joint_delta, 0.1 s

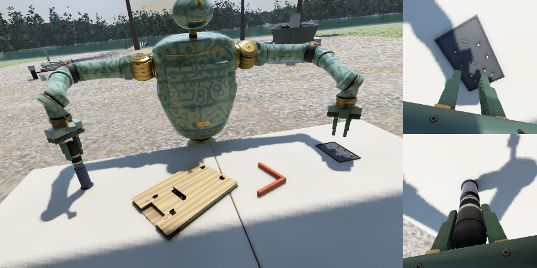R joints 81 97 -80 111 118 -97 -11, 354 -519 152, 0 -1 -100, 81 -59 1, 35. L joints 57 88 -64 97 112 -83 -7, 404 531 92, 5 -4 -100, 63 78 0, 28. Torso joints 280. Base. Camera 1126 -124 534, -89 10 -44, 15 98 -9

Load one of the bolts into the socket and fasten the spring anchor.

R500499500499503500499465 L471520487520463564745491 B500500500
